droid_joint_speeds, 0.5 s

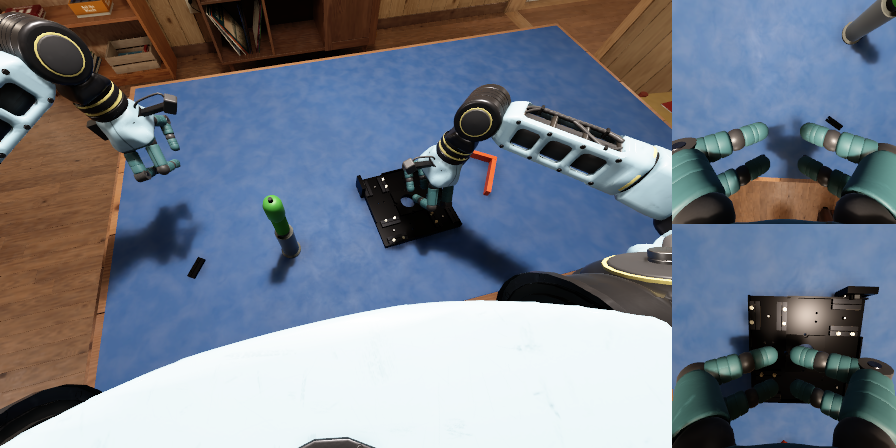R joints 32 73 -45 121 81 -81 35, 383 -262 866, -3 20 -98, 99 10 -1, 10, tips 19 -13 109, 19 13 109, -19 13 109, -19 -13 109. L joints 71 49 -65 94 84 -97 45, 512 230 960, 0 -12 -99, -100 -7 0, 26, tips 19 21 109, 19 -21 109, -19 -21 109, -19 21 109. Torso joints 689. Base. Camera 115 -11 1368, 43 -10 -90, -22 -97 0

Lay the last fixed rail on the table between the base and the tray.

[0.01, -0.01, 0.00, 0.00, -0.01, -0.01, 0.01, 0.92, 0.000, 0.000, 0.000, 0.000, 0.000, 0.000, 0.000, 0.000, 0.000, 0.000, 0.000, 0.000, 0.00, 0.01, 0.00, -0.01, 0.00, 0.00, -0.01, 0.76, 0.000, 0.000, 0.000, 0.000, 0.000, 0.000, 0.000, 0.000, 0.000, 0.000, 0.000, 0.000, 0.000, 0.000, 0.027, 0.001]
